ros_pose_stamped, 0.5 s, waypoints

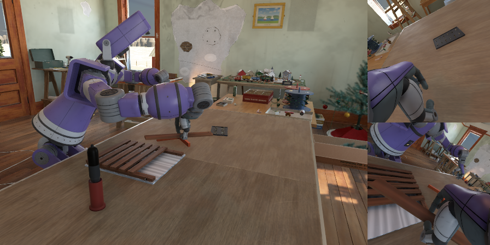R 450 -381 896, -7 9 -99, -25 96 10, 11, tips 18 28 107, 18 64 108, 7 45 63, -10 44 55. L 464 255 842, -12 -3 -99, -99 3 12, 15, tips 17 -26 107, 17 -68 108, 6 -44 74, -10 -40 66. Base. Camera 369 -1301 1237, 9 95 -29, 100 -9 2
right_pose: {position: {x: 0.4495, y: -0.3812, z: 0.8961}, orientation: {x: 0.129, y: -0.990, z: -0.047, w: 0.030}}
right_gripper: {position: 0.0112}
right_thumb: {thumb_x: 0.0176, thumb_y: 0.0282, thumb_z: 0.1069}
right_index: {index_x: 0.0175, index_y: 0.0641, index_z: 0.1079}
right_middle: {middle_x: 0.0067, middle_y: 0.0447, middle_z: 0.0631}
right_ring: {ring_x: -0.0099, ring_y: 0.0436, ring_z: 0.0554}
left_pose: {position: {x: 0.4645, y: 0.2550, z: 0.8422}, orientation: {x: 0.695, y: -0.716, z: -0.032, w: 0.051}}
left_gripper: {position: 0.0149}
left_thumb: {thumb_x: 0.0171, thumb_y: -0.0258, thumb_z: 0.1066}
left_index: {index_x: 0.0175, index_y: -0.0678, index_z: 0.1079}
left_middle: {middle_x: 0.0064, middle_y: -0.0436, middle_z: 0.0739}
left_ring: {ring_x: -0.0103, ring_y: -0.0398, ring_z: 0.0657}
base: {forward: 0.0000, left: 0.0000, turn_left: 0.000}

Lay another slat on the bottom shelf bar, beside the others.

right_pose: {position: {x: 0.3857, y: -0.3511, z: 0.8555}, orientation: {x: 0.401, y: -0.913, z: -0.068, w: 0.042}}
right_gripper: {position: 0.0000}
right_thumb: {thumb_x: 0.0173, thumb_y: 0.0332, thumb_z: 0.1047}
right_index: {index_x: 0.0185, index_y: 0.0571, index_z: 0.1041}
right_middle: {middle_x: 0.0067, middle_y: 0.0448, middle_z: 0.0630}
right_ring: {ring_x: -0.0099, ring_y: 0.0430, ring_z: 0.0557}
left_pose: {position: {x: 0.4641, y: 0.2548, z: 0.8421}, orientation: {x: 0.695, y: -0.716, z: -0.032, w: 0.051}}
left_gripper: {position: 0.0146}
left_thumb: {thumb_x: 0.0170, thumb_y: -0.0256, thumb_z: 0.1068}
left_index: {index_x: 0.0175, index_y: -0.0679, index_z: 0.1079}
left_middle: {middle_x: 0.0065, middle_y: -0.0437, middle_z: 0.0731}
left_ring: {ring_x: -0.0103, ring_y: -0.0397, ring_z: 0.0658}
base: {forward: -0.0001, left: -0.0002, turn_left: 0.000}
